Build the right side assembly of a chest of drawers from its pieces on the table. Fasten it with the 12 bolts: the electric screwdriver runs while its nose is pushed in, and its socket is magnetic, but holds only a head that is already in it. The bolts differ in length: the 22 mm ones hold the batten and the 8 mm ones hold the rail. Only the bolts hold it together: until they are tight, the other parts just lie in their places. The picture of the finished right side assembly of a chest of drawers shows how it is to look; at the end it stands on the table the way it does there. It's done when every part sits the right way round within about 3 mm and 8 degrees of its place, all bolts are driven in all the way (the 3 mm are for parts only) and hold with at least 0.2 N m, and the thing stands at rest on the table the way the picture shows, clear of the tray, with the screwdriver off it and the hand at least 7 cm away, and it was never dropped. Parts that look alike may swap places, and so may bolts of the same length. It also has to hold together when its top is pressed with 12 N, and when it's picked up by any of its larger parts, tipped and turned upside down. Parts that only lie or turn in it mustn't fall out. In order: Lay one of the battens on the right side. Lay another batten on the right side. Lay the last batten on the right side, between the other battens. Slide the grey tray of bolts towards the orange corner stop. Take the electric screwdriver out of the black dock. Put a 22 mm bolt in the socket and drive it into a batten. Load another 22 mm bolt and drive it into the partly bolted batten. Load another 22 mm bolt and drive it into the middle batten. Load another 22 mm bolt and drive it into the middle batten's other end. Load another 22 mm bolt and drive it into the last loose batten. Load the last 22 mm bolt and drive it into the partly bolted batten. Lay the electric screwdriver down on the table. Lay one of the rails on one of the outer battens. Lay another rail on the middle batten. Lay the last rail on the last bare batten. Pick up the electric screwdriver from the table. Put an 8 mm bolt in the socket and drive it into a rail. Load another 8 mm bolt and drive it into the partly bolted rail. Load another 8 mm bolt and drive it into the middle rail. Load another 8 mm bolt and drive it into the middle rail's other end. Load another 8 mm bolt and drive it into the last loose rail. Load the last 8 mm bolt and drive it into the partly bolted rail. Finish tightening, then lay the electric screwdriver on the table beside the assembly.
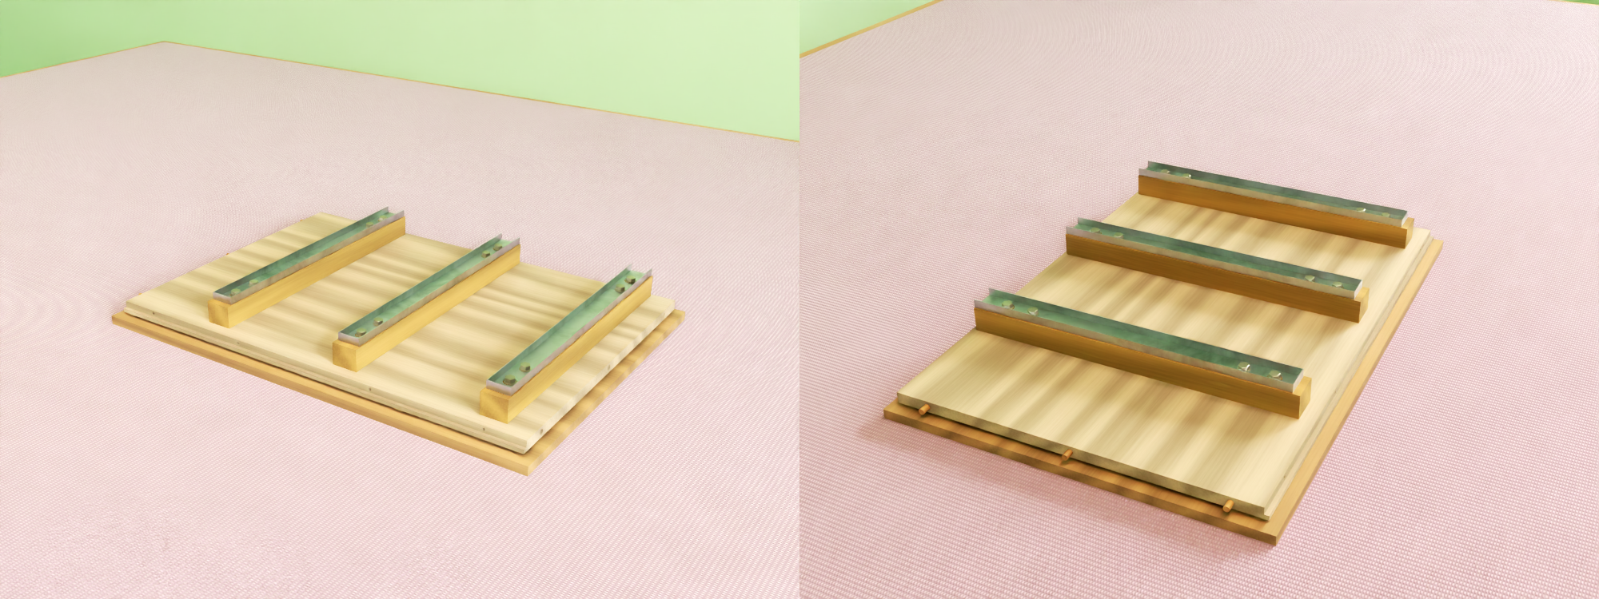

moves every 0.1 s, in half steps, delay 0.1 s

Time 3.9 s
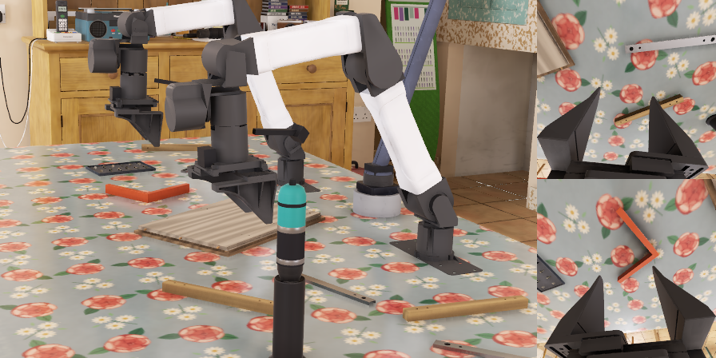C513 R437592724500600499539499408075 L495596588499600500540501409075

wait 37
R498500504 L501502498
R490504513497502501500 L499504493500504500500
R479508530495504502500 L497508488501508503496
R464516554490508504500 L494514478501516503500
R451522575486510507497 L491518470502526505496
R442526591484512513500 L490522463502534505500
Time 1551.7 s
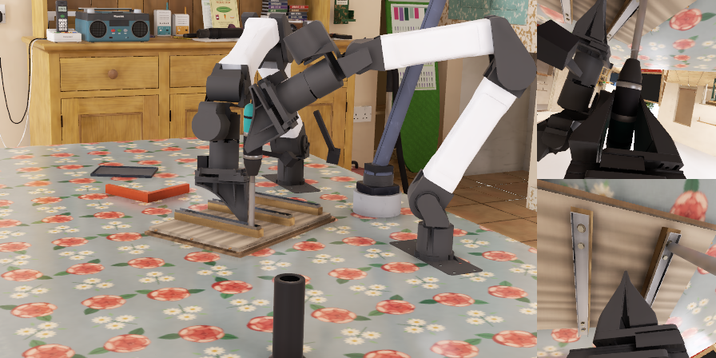C513 R489615651501599484480485403000 L491572636414546522475500403034

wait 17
L488474503
L493474501
L496472500
L497474501
L497476501
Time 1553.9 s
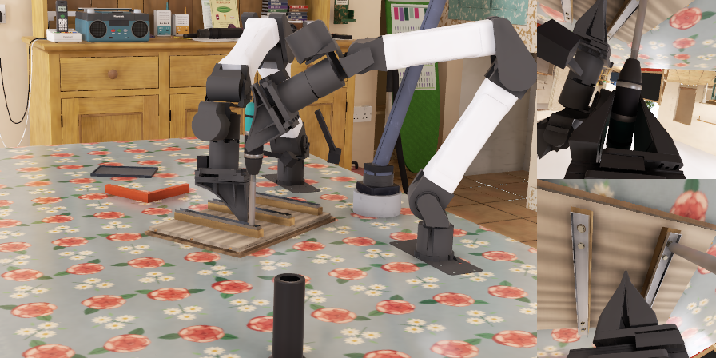C513 R489615651501599484480485403000 L491571636413545522475500403034

L497478503
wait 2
L490482502
L485480505500502511500
L485480505
hold
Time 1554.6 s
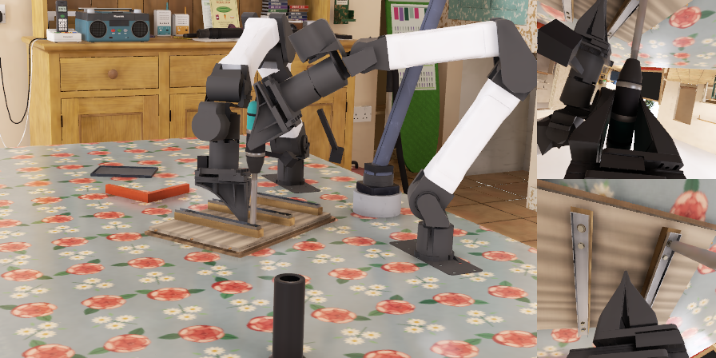C513 R489615651501599484480485403000 L492571636413545523474500403034

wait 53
L486478503500500511500
L485480505498500510500
L484480506
hold
hold
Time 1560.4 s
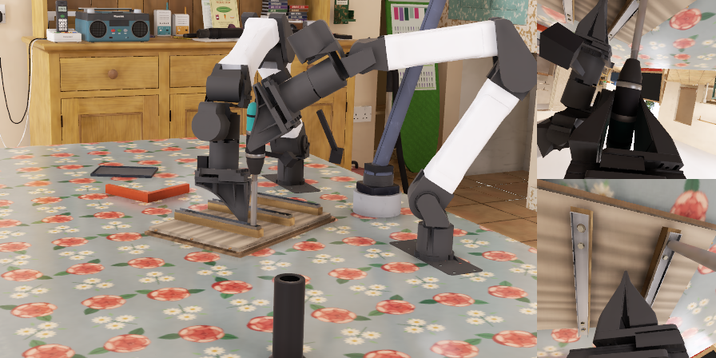C513 R489616651501599484480485403000 L492572637414545523474499403034

L485476500500498511500
hold
L485474500
hold
hold
hold
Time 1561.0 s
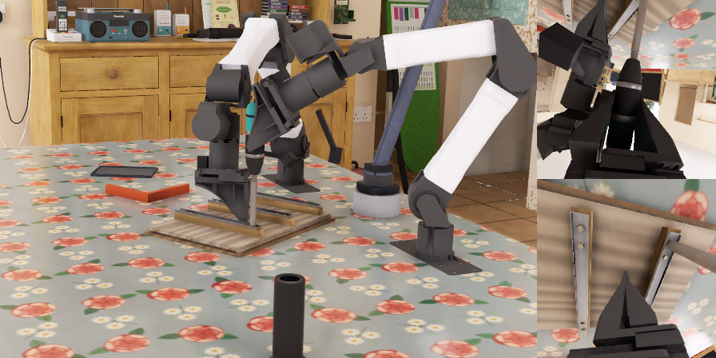C513 R489616651501599484480485403000 L492572637414546522474499403034

hold
hold
hold
hold
hold
hold
hold
hold
hold
hold
hold
hold
hold
hold
hold
hold
hold
hold
hold
hold
hold
hold
hold
hold
hold
hold
hold
hold
hold
hold
hold
hold
hold
hold
hold
hold
hold
hold
hold
hold
hold
hold
hold
hold
hold
hold
hold
hold
hold
hold
hold
hold
hold
hold
hold
hold
hold
hold
hold
hold
hold
hold
hold
hold
hold
hold
hold
hold
hold
hold
hold
hold
hold
hold
hold
hold
hold
hold
hold
hold
hold
hold
L489478500
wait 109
L488484502
L488486502
hold
L487484501
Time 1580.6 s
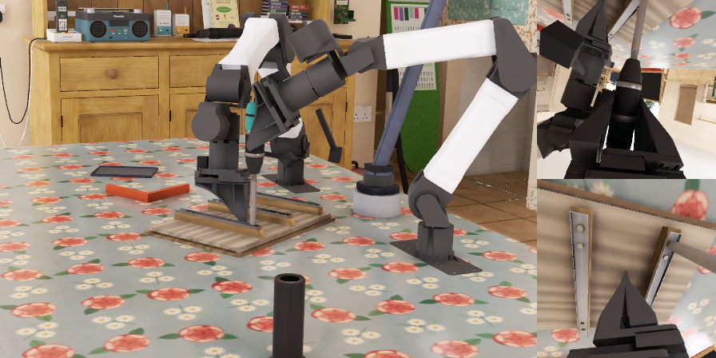C513 R489616651501599484480485403000 L492572637414546522474499403034

hold
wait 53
R497504497
R496506498
R496508500501502503500 L492488499499500506500
R496510505503502503500 L497500497499500502500
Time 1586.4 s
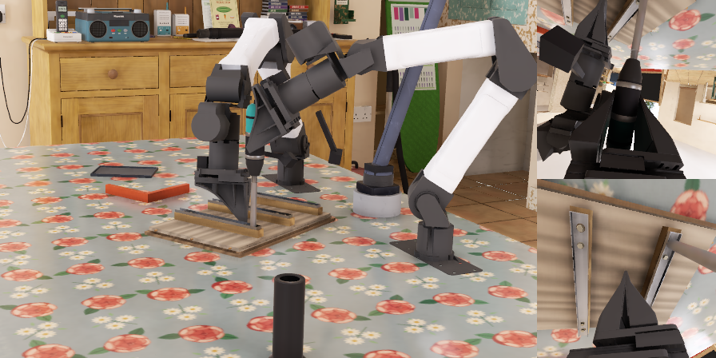C513 R489616651501599484480485403000 L492572637414546522474499403034

R493512506505502504500 L502510496499500497500
R492514508505502504500 L508518497497500492500
R492512508505502504500 L510522496498500490500
L510524496496500490500
L510524496
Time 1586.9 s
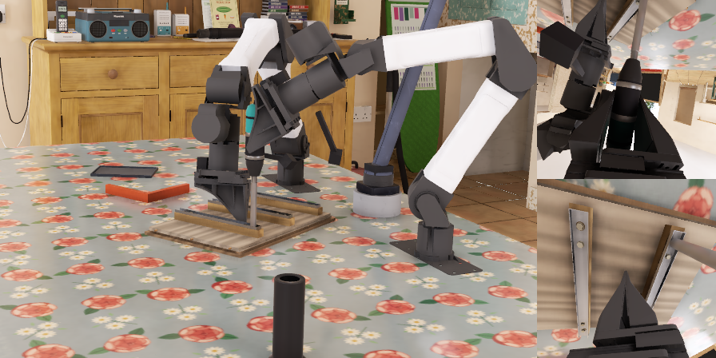C513 R488617652500599485480485403000 L492573636414546522475499403034

L510524496
L510522496498500490500
hold
hold
L512522498
hold
L510522498
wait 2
L507520499
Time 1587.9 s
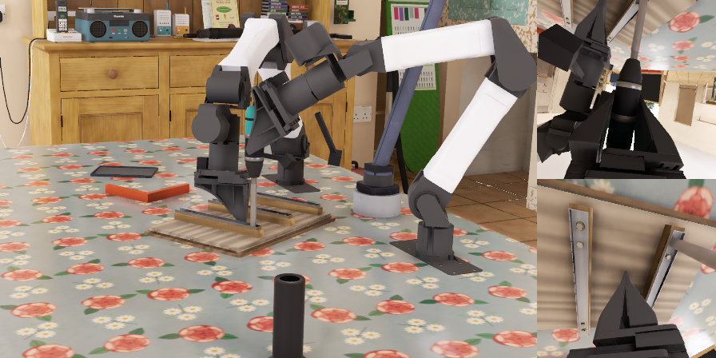C513 R488617652500599485480485403000 L492574637415547522475499403034

L505520498
L505522498496502490500
L507520499
L509520499
L509522499496502490500
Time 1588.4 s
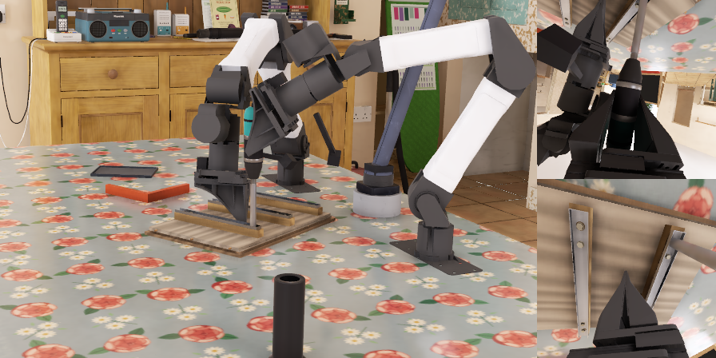C513 R488617652500599485480485403000 L491574637415548521476500403034

L512524498
L512524497
L515524495
hold
L514524497496502490500
hold
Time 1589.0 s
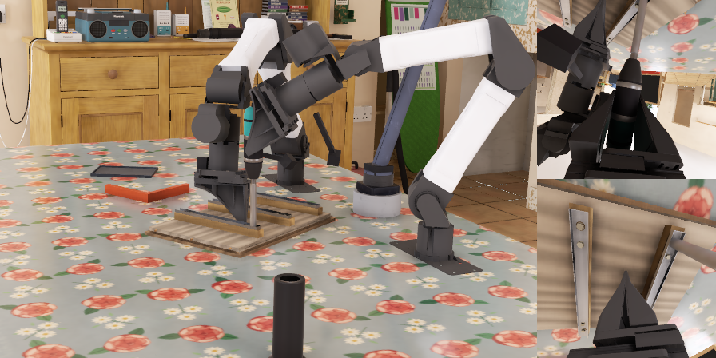C513 R488617652500599485480485403000 L491574637415548521476500403034

hold
hold
hold
hold
hold
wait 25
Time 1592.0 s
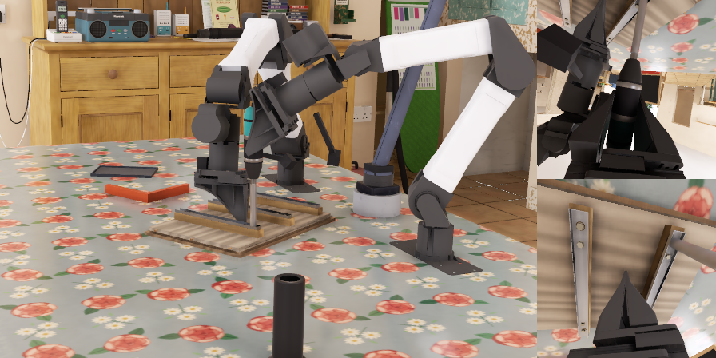C513 R488617652500599485480485403000 L491574637415548521475500403034

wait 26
L515522495
L509506495496502498500
L499484497499502508500
L491466501500502515500
L485454505502502520500
L482446506501502522500
L481444505
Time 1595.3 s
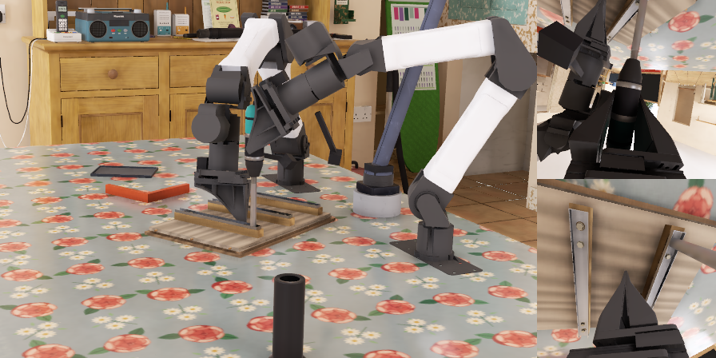C513 R488617652500599485480485403000 L491573636414546521476499403034

L480444502
L481452503
L486460503501502513500
hold
hold
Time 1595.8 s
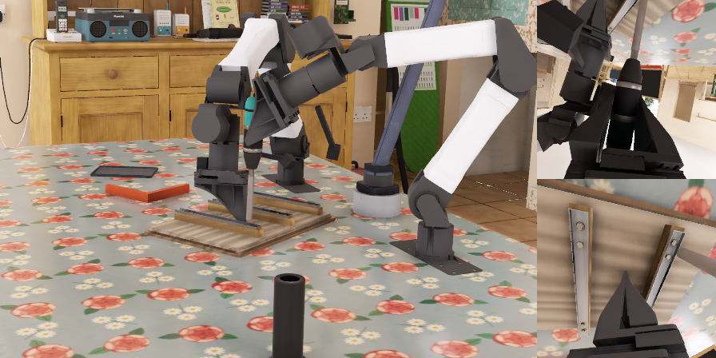C513 R488617652500599485480485403000 L491569637412543522475499403034

hold
hold
hold
hold
hold
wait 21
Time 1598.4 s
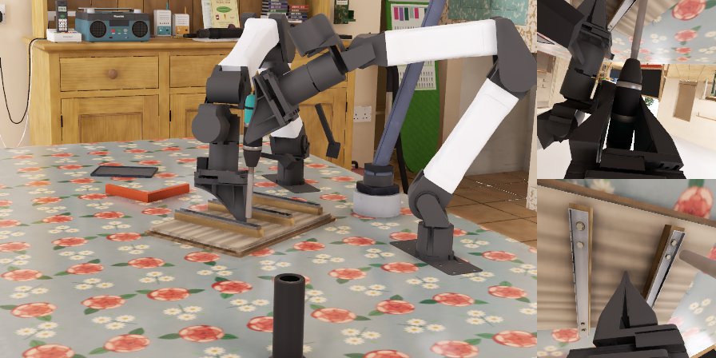C513 R488617652500599485480485403000 L491568636412543522475499403034

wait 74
R495508502504502502500 L490482502501502509500
R497502497500502500500 L495490502499502506500
R498498495498502499500 L495486502
R497494497 L491472501
R497490497497502501500 L488462493498502506500
R494486498 L488458482494504499500
R496482498 L493472465490506487500
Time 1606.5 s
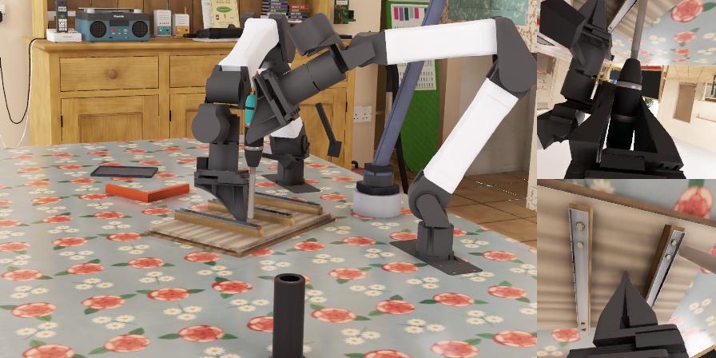C513 R488616652501599485480485403000 L491568636413544521476499403034

R496480500499502502500 L505502448486508472500
R499478502 L518528436482508460500
R501478503 L535546432482510451500
R504474506502500501514 L545556430481508448500
R508470508500498500507 L552562429477504447500
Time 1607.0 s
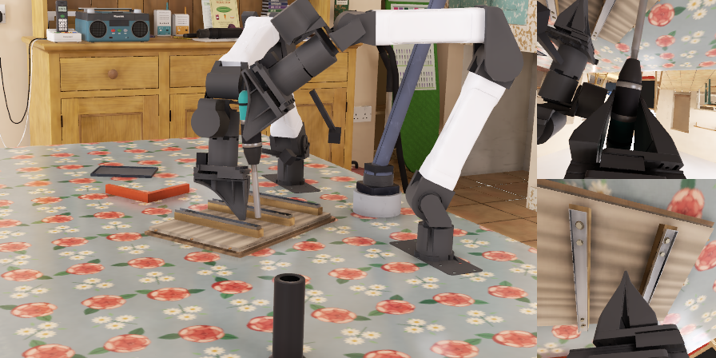C513 R488614651500599484480484403000 L490567625420558517477496403034

R509466510501498498495 L556566430475502446500
R511462511 L559566432473500445500
R512460512501496498506 L563560429471500446500
R515458515 L565554428471502446500
R516458518501496498505 L569548429473502445500
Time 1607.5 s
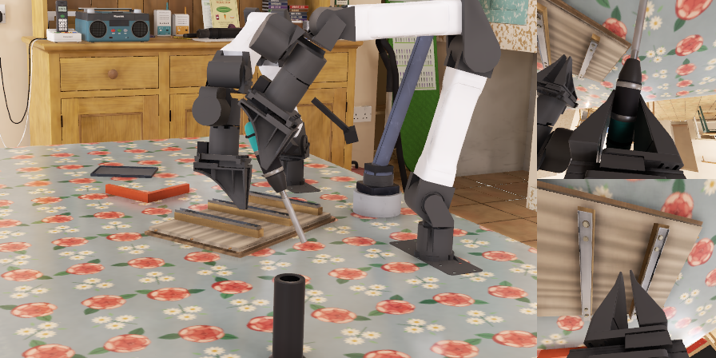C513 R489608652500599483481483403011 L498579613444583507476492403034

R518458519501496498500 L573542431474504443500
R520460519501494498507 L577542437477504442500
R524460521 L581544443478504439500
R525460524502494496506 L585552449481504438500
R526460526500494496500 L589558453483502438500
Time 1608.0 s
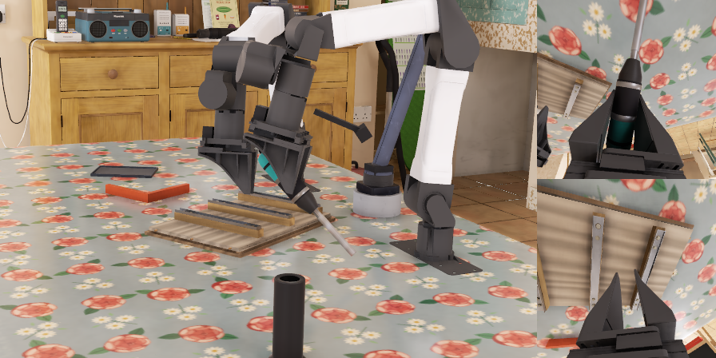C513 R491601654500598482482482403023 L509589601474596496473488405034

R526460526500494496507 L593560455483502438500
R525460528 L595558456484502436500
R525462528502494496506 L592550457485502437500
R524462530502494496500 L592542457485504437500
R522462529502494496506 L594534462487506438500
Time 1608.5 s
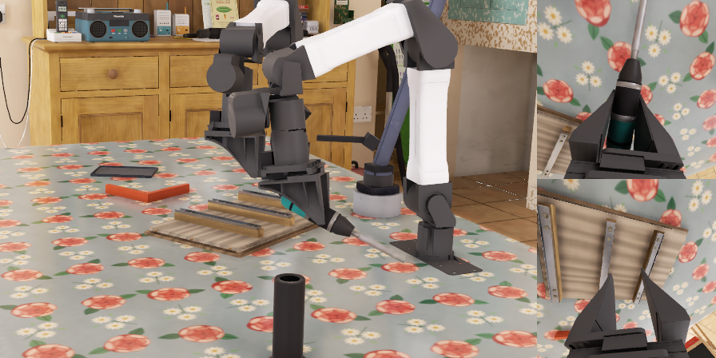C513 R495594657501598481484481403042 L524601595510599489470493405034

R521462528 L595530466489508439500
R520462526500494496505 L584532471490508446500
R518466525 L565538475490508457500
R516470524500496496503 L544546479491508470500
R517474522 L522550483
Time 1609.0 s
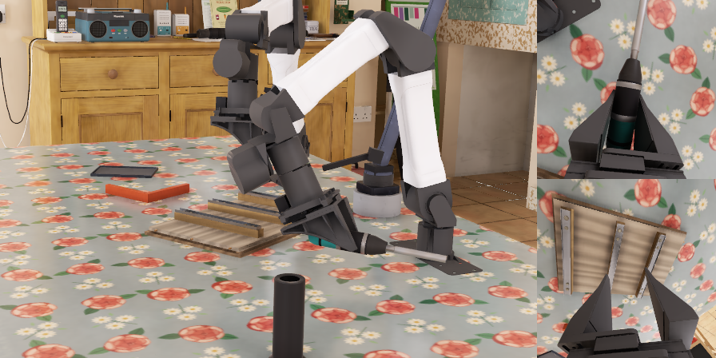C513 R497588661503598481486481403053 L538610590541590485468499405034

R517478520501496498500 L509546484493506491500
R516482518501496498500 L501536487
R515486515501496498503 L500524489
L502510490
R509492510
